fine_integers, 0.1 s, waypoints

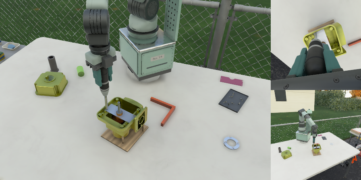R 334 323 283, 0 0 -100, -95 -30 0, 35. Camera 514 995 810, -32 -69 -65, -91 42 0
33371,32339,28250,25333,-18495,21,3533

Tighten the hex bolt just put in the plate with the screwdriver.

33469,32074,28250,25343,-18502,28,0
